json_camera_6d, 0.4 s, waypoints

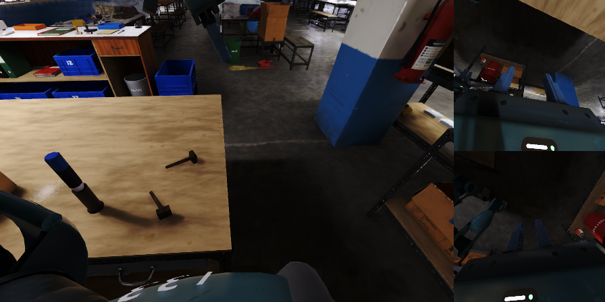R 415 114 326, 0 74 67, 86 -34 38, 24. L -11 -223 418, 43 62 66, -17 -66 73, 60. Base. Head 19 42. Camera 559, 0 -74 -67
{"right": {"position": [0.415, 0.114, 0.326], "rotation": [-0.511, -0.576, 0.638, 0.860, -0.342, 0.380], "gripper": 0.024}, "left": {"position": [-0.011, -0.223, 0.418], "rotation": [-0.888, 0.425, 0.176, -0.172, -0.662, 0.730], "gripper": 0.060}, "base": [0.000, 0.000, 0.000], "head": [0.335, 0.735]}

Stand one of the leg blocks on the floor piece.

{"right": {"position": [0.415, 0.114, 0.326], "rotation": [-0.511, -0.576, 0.638, 0.860, -0.342, 0.380], "gripper": 0.024}, "left": {"position": [-0.069, -0.142, 0.538], "rotation": [-0.888, 0.425, 0.176, -0.172, -0.662, 0.730], "gripper": 0.060}, "base": [0.000, 0.000, 0.000], "head": [0.334, 0.735]}
